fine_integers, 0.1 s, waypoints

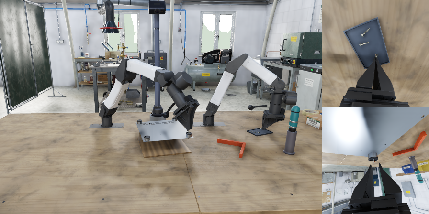R 431 122 120, 45 50 -74, -75 66 -1, 20. L 187 577 22, 0 -2 -100, -98 18 0, 1. Camera 1451 -45 502, -96 4 -27, 4 100 0
43054,12237,11966,-10055,22151,3807,1971,18710,57694,2247,20068,-23968,289,147

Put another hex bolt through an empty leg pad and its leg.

40501,17428,12444,-8611,21588,5741,2281,23506,53450,4014,20495,-23917,2279,9
